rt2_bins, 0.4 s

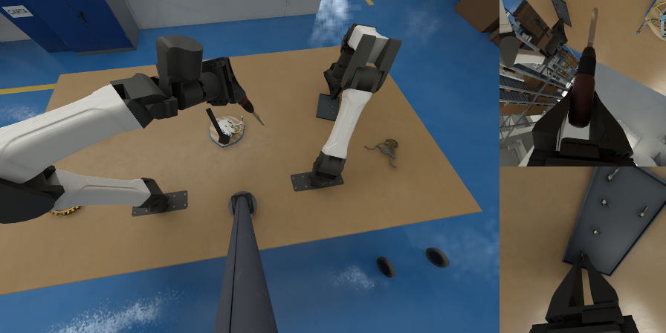R 441 -500 15, -1 0 -100, -16 99 0, 11. L 275 -33 256, 64 -66 -39, 50 75 -44, 34. Camera -103 -9 621, 38 -6 -92, -15 -99 0

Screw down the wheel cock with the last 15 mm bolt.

0 128 129 128 129 128 128 255 128 128 128 128 128 128 172
